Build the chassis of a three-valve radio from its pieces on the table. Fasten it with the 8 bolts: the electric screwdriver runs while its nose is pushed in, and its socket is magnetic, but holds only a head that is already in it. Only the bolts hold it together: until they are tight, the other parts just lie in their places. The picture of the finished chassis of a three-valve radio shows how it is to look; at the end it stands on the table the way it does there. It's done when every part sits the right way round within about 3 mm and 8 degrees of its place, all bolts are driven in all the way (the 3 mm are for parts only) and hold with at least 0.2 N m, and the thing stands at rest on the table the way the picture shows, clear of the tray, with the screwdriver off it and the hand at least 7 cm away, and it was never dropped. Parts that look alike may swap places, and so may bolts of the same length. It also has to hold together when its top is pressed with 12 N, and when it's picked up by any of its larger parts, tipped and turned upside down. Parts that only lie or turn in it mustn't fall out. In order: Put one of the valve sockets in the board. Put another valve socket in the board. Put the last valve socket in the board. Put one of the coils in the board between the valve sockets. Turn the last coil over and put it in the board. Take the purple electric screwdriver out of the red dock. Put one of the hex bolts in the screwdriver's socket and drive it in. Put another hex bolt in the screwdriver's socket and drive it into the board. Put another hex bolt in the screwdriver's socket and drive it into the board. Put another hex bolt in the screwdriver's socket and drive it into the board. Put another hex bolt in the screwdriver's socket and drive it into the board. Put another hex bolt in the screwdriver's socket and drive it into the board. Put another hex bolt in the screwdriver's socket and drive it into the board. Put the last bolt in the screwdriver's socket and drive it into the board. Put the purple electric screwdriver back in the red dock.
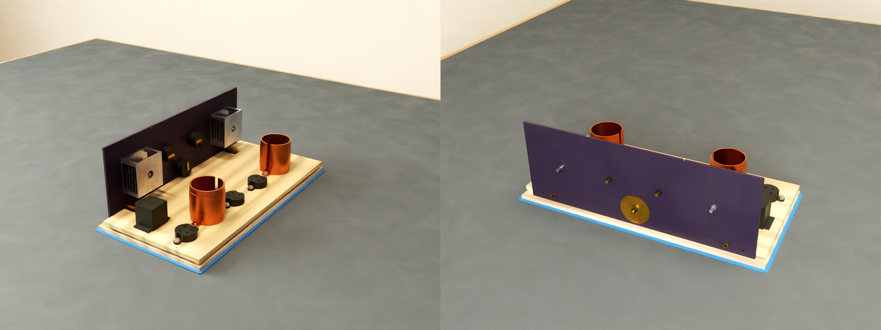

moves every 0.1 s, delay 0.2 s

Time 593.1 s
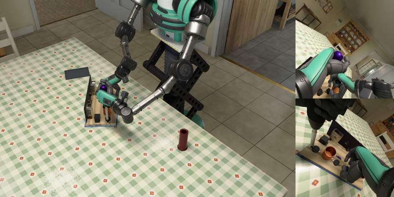C539 R452745559500600500400500493004t518533607i518561608m506543574r490540566l479539560e469696646 L451707541494491599599513507000t535436602i520462569m505464568r491468564l478470562e540693544

hold
Lr498490491
Lm500493489
hold
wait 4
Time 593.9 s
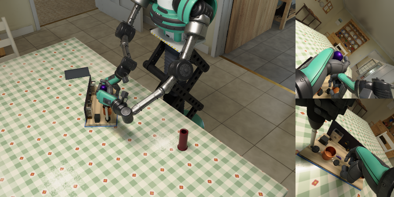C539 R452745559500600500400500493004t518533607i518561608m506543574r490540566l479539560e469696646 L451707541494492599599513507000t535436602i520462569m505464568r491468564l478470562e540693544

hold
Lr499490491l500491487
Li501492487m501493489
L500501501
L500503501
L500503501
L501502500
L501501500
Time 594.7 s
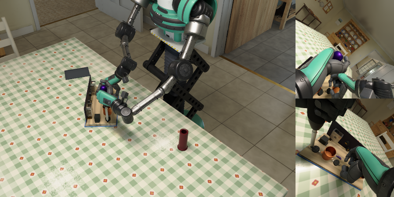C539 R452745559500600500400500493004t518533607i518561608m506543574r490540566l479539560e469696646 L451708541494492599599514507000t535436602i520462569m506464568r491468564l478470562e539693545

L500501500
L500502500m500493489
L500502501
L500502501
